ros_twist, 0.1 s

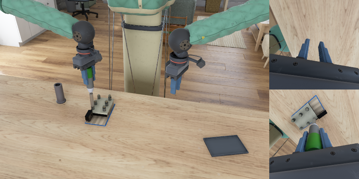R 618 -66 193, 0 1 -100, 94 -34 0, 31. L 589 295 186, 0 0 -100, 94 -34 0, 26. Base. Camera 1413 334 721, -81 -21 -55, -24 97 0

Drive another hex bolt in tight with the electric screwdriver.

right_twist: {linear: {x: -0.001, y: 0.000, z: -0.005}, angular: {x: 0.00, y: 0.00, z: 0.00}}
right_gripper: {position: 0.000}
left_twist: {linear: {x: 0.000, y: 0.000, z: 0.000}, angular: {x: 0.00, y: 0.00, z: 0.00}}
left_gripper: {position: 0.026}
cmd_vel: {linear: {x: 0.000, y: 0.000}, angular: {z: 0.00}}
